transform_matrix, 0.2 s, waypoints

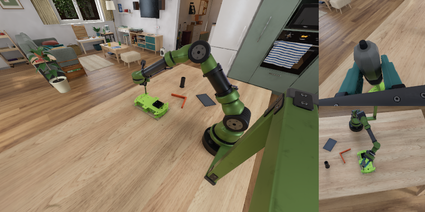R 593 -5 184, 58 -65 -49, -74 -67 0, 36. Camera 37 439 553, 50 -54 -67, -73 -68 0
matrix: 0.328 -0.745 0.581 0.593 -0.360 -0.667 -0.652 -0.005 0.873 0.005 -0.487 0.184; gripper: 0.036

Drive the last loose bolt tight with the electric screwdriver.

matrix: 0.337 -0.736 0.588 0.594 -0.353 -0.677 -0.646 -0.005 0.873 0.010 -0.488 0.188; gripper: 0.000
